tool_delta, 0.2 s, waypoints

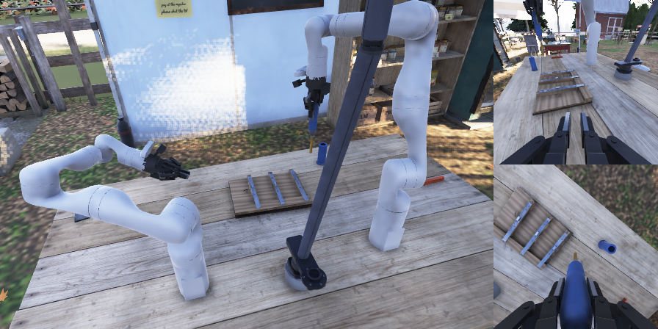R 241 511 1115, 1 100 0, 64 0 77, 32. L -282 675 954, 93 36 -10, -11 0 -99, 14. Camera 1596, -3 56 83, 100 5 0

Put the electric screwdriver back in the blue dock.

R503546488500500500490 L500500500500500500500
